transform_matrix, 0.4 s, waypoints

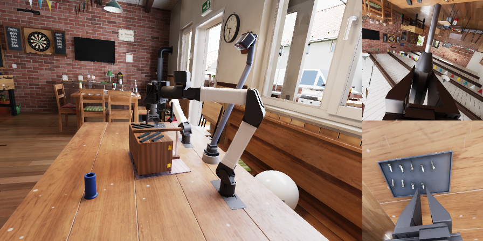R 204 -716 25, 1 -2 -100, 0 100 -2, 16. L 373 9 342, 75 -66 -8, 66 75 -3, 34. Camera 474 923 483, -28 -93 -24, -96 27 7
right matrix: -1.000 -0.004 0.010 0.204 -0.005 1.000 -0.020 -0.716 -0.010 -0.020 -1.000 0.025; gripper: 0.016
left matrix: -0.076 0.658 0.749 0.373 0.032 0.752 -0.658 0.009 -0.997 -0.026 -0.078 0.342; gripper: 0.034

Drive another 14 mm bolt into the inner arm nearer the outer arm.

right matrix: -1.000 -0.022 0.019 0.206 -0.022 1.000 -0.016 -0.716 -0.019 -0.016 -1.000 0.025
left matrix: -0.075 0.658 0.749 0.373 0.031 0.753 -0.658 0.009 -0.997 -0.026 -0.076 0.342; gripper: 0.023
